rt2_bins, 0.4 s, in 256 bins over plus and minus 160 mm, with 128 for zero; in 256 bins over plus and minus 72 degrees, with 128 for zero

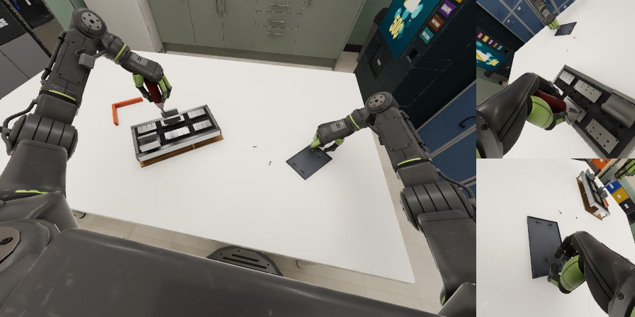R 545 -204 21, 1 0 -100, -23 97 0, 4, tips 18 33 106, 18 61 108, 6 44 74, -10 40 66, -21 39 60. L 533 379 177, 2 2 -100, -25 97 2, 24, tips 20 -22 124, 23 -61 125, 6 -62 125, -10 -43 56, -22 -42 51. Base. Head 12 56. Camera 92 15 560, 55 12 -83, 21 -98 0

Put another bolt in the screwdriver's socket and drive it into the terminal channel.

0 128 128 128 128 128 128 245 128 128 128 128 128 128 128 128 128 128 128 128 128 128 128 128 128 128 128 128 128 231 126 128 128 128 128 128 128 128 128 128 128 128 128 128 128 128 128 128 128 128
